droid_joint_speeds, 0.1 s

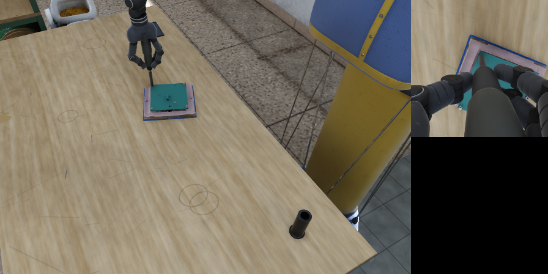R joints 55 75 -70 108 -80 -12 -54, 576 -568 922, -3 0 -100, -99 10 3, 18, tips 0 -17 176, 15 27 177, -15 20 177. Torso joints 858. Base. Camera 912 481 1696, -33 -57 -75, -87 49 1

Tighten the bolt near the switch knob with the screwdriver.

[0.00, 0.00, 0.00, 0.00, 0.00, 0.00, 0.00, 0.98, 0.000, 0.000, 0.000, 0.000, 0.000, 0.000, 0.000, 0.000, 0.000, 0.000, 0.000, 0.000, 0.00]
